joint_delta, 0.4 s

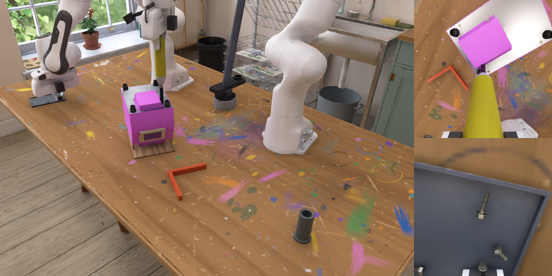R joints 8 33 -26 133 41 21 -142, 511 -559 15, 0 0 -100, -100 3 0, 3. L joints 21 -25 15 134 6 68 -23, 400 97 395, 3 -1 -100, -83 -56 -2, 34. Camera 1031 974 735, -58 -61 -54, -73 69 0

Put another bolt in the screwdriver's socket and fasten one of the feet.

R500500500500500500500503 L501499502509499491502466
